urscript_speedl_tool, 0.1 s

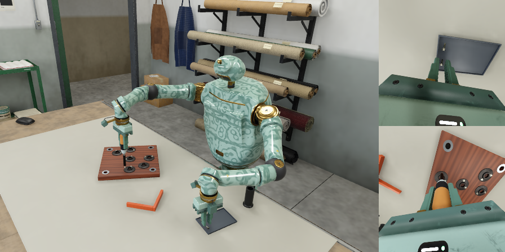R -300 689 1250, 0 100 0, -66 0 75, 31. L 102 831 890, 1 100 0, 90 -1 43, 15. Base. Camera 863, 2 42 91, 100 -4 0

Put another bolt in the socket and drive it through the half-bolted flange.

speedl(in_tool([0.000, 0.001, 0.013, 0.00, 0.00, 0.00]), a=5) # right
rq_move(254) # right
speedl(in_tool([0.000, 0.000, 0.000, 0.00, 0.00, 0.00]), a=5) # left
rq_move(221) # left
set_base([0.000, 0.000, 0.00])
